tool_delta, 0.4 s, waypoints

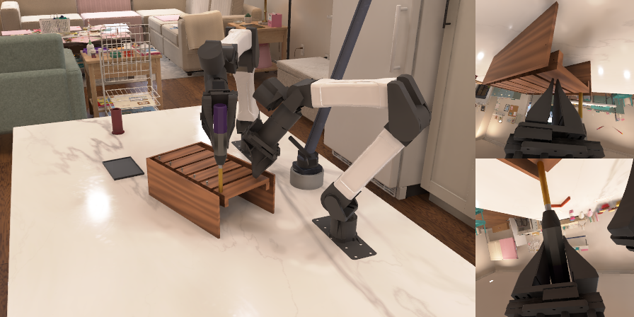R -41 444 1119, 10 50 -86, 99 1 12, 30. L 48 558 1200, -62 78 6, -10 0 -100, 5. Camera 1443, 0 40 92, 100 0 0

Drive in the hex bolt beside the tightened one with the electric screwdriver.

R500500500500500500490 L500500500
